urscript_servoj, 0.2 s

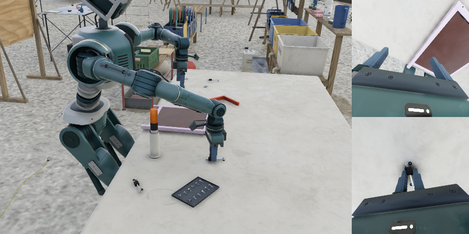R joints 90 34 -119 73 -81 63 18, 543 -241 17, 0 0 -100, -32 95 0, 16. L joints 82 78 -85 131 -91 89 71, 321 296 140, -4 -1 -100, 31 -95 0, 110. Torso joints 352. Base. Camera 603 -1475 738, -15 90 -41, 99 17 1
servoj([1.5738, 0.5924, -2.0687, 1.2770, -1.4078, 1.1010, 0.3170]) # right
rq_move(217) # right
servoj([1.4283, 1.3578, -1.4889, 2.2902, -1.5897, 1.5584, 1.2459]) # left
rq_move(0) # left
set_torso([0.352])
set_base([0.000, 0.000, 0.0000])

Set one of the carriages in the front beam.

servoj([1.5819, 0.5961, -2.0670, 1.2841, -1.4068, 1.1079, 0.3191]) # right
rq_move(255) # right
